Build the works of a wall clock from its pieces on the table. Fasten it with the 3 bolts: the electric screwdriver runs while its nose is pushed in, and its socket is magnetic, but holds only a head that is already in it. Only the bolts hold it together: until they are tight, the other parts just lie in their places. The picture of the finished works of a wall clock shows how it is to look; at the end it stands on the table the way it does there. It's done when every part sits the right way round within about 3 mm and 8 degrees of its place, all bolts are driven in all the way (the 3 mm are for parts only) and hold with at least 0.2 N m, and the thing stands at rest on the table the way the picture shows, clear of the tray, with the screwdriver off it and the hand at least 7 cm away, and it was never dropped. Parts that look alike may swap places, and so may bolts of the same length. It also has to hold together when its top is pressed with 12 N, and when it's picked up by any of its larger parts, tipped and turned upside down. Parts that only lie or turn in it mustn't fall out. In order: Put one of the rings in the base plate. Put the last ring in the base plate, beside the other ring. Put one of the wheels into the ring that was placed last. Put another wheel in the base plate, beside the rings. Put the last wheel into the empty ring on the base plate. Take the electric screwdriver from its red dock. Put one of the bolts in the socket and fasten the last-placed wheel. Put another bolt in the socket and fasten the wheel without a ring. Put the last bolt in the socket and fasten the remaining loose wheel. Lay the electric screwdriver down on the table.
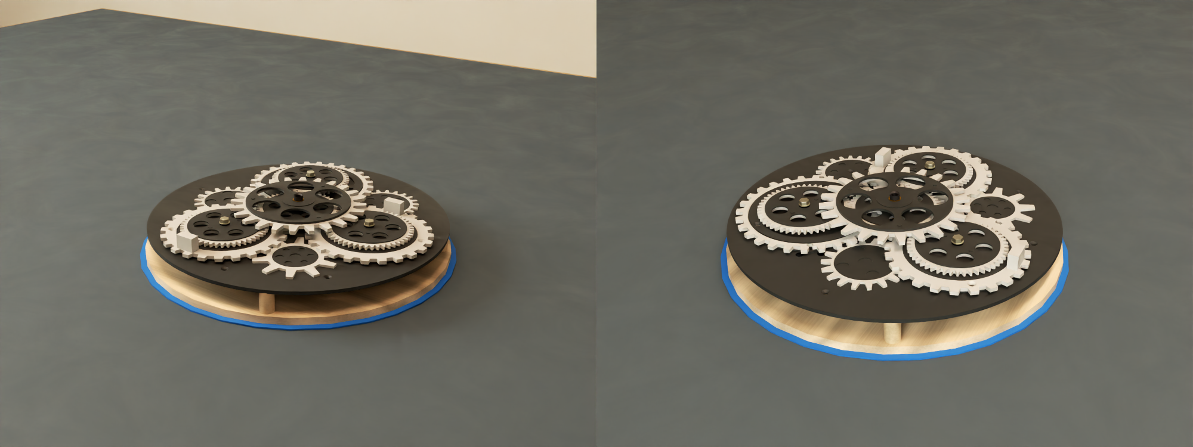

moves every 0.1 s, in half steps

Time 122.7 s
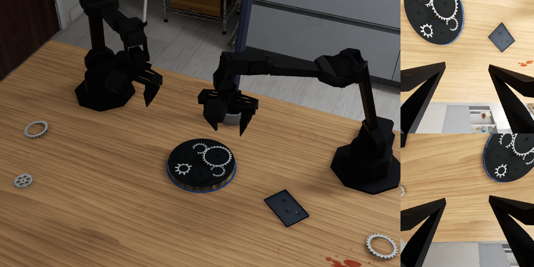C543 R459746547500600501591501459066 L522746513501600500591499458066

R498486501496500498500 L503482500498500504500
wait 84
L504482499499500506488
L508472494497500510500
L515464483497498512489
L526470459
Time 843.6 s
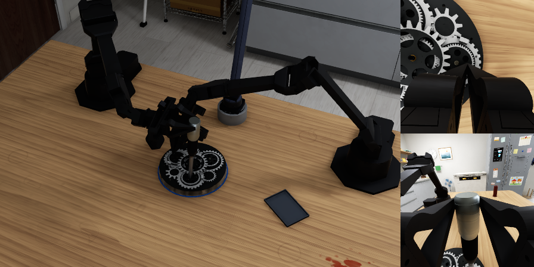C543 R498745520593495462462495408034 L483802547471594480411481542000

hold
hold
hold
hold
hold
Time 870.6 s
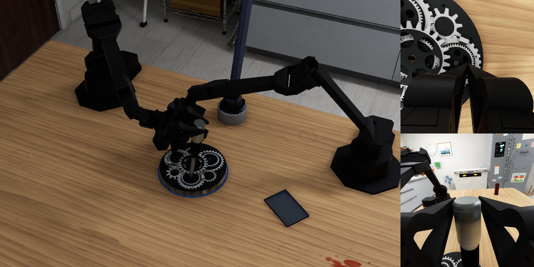C543 R504745517593499464464496407034 L483802547472594481411482542000

hold
hold
hold
hold
hold
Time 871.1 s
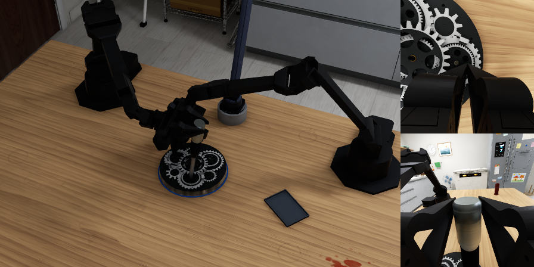C543 R504745517593499464464496407034 L483802547472594480411482542000

hold
hold
hold
hold
hold
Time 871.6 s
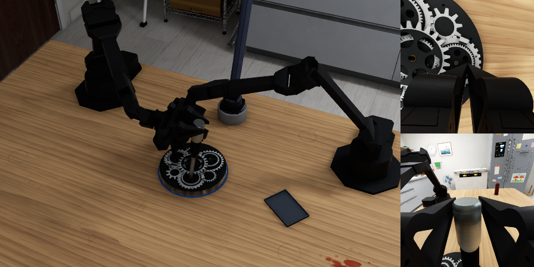C543 R504744517593499464464495407034 L483802547472594480411482542000

hold
hold
hold
hold
hold
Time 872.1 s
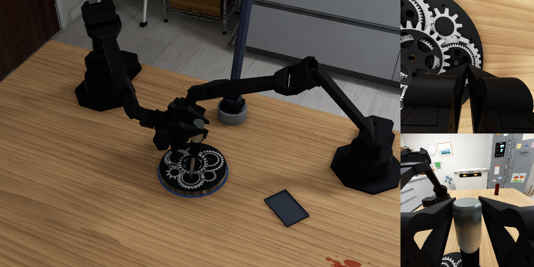C543 R504744517593499464464495407034 L483802547472594480411482542000

hold
hold
hold
hold
hold
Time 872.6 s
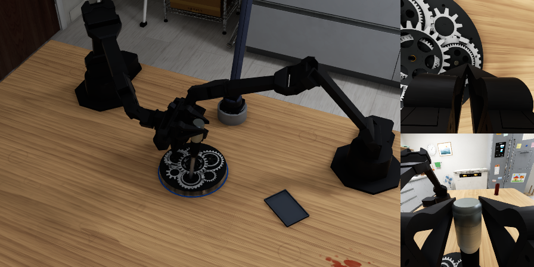C543 R504744517593499464464495407034 L483802547472594480411482542000

hold
hold
hold
hold
hold
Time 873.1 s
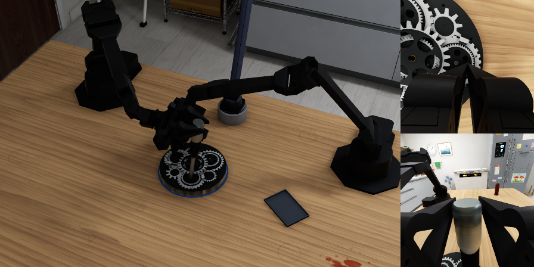C543 R504744517593499464464495407033 L483802547472594480411482542000

hold
hold
hold
hold
hold
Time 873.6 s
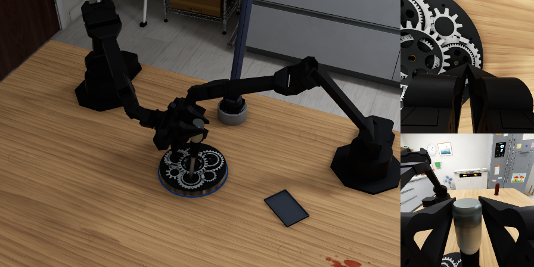C543 R504744517593499464464495407034 L483802547472594480411482542000

hold
hold
hold
hold
hold
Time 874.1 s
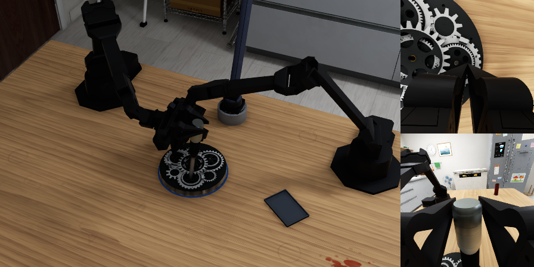C543 R504744517593499463463496407034 L483802547472594480411482542000

hold
hold
hold
hold
hold
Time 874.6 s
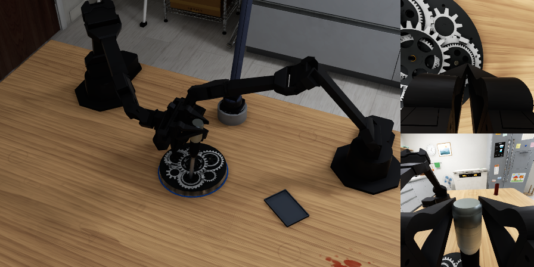C543 R504744517593499463463496407034 L483802547472594480411482542000

hold
hold
hold
hold
hold
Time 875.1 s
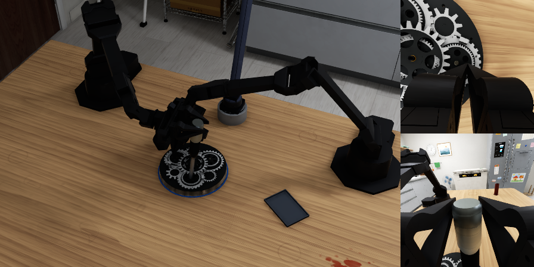C543 R504744517593499463463496407034 L483802547472594480411482542000

hold
hold
hold
hold
hold
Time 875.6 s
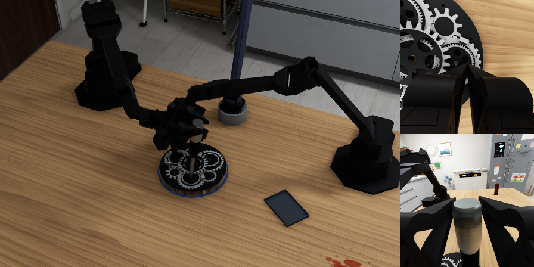C543 R504744517593499463463496407034 L483802547472594480411482542000

hold
hold
hold
hold
hold
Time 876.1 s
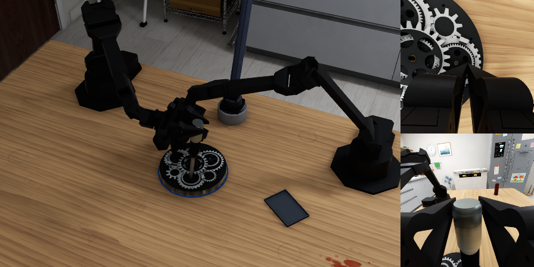C543 R504744517593499463463496407034 L483802547472594480411482542000

hold
hold
hold
hold
hold
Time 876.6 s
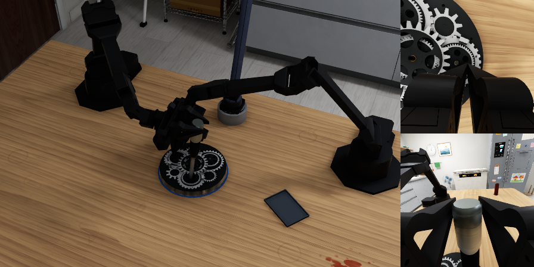C543 R504744517593499463463496407034 L483802547472594480411482542000

hold
hold
hold
hold
hold
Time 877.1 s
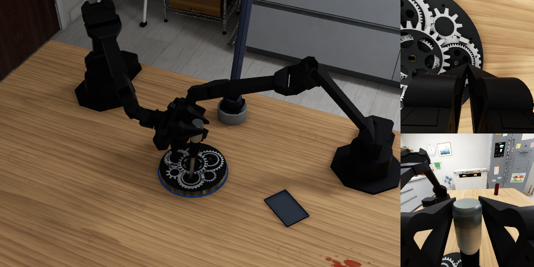C543 R504744517593499463463496407034 L483802547472594480411482542000

hold
hold
hold
hold
hold
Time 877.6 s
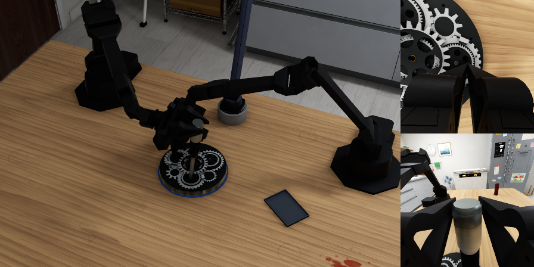C543 R504744517593499463463496407034 L483802547472594480411482542000

hold
hold
hold
hold
hold
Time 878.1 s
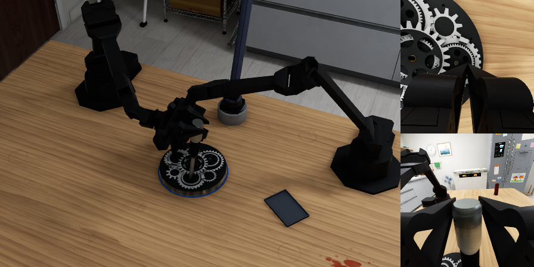C543 R504744517593499463463496407034 L483802547472594480411482542000

hold
hold
hold
hold
hold
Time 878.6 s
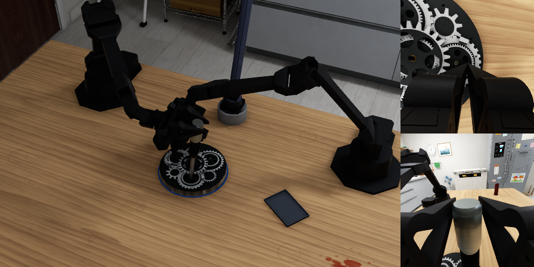C543 R504744517593499463463496407034 L483802547472594480411482542000

hold
hold
hold
hold
hold
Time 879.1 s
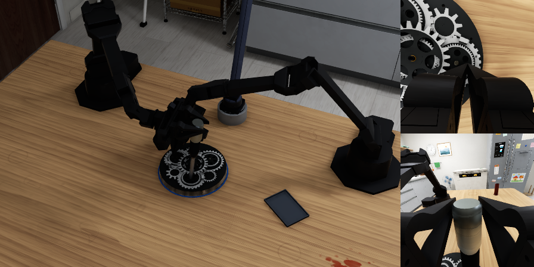C543 R504744517593499463463496407034 L483802547472594480411482542000

hold
hold
hold
hold
hold
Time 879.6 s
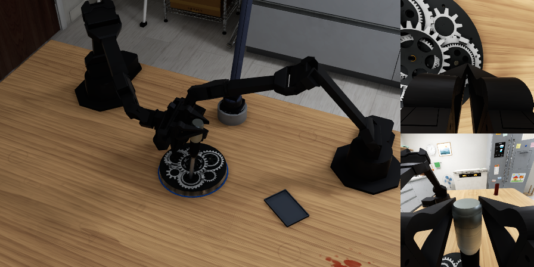C543 R504744517593499463463495407034 L483802547472594480411482542000

hold
hold
hold
hold
hold
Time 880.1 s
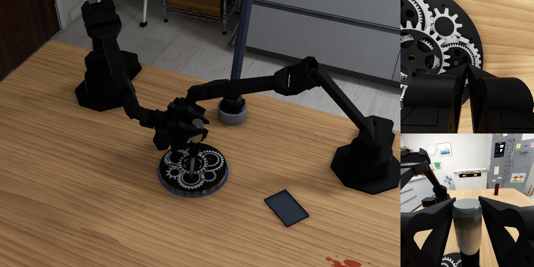C543 R504744517593499463463495407034 L483802547472594480411482542000

hold
hold
hold
hold
hold
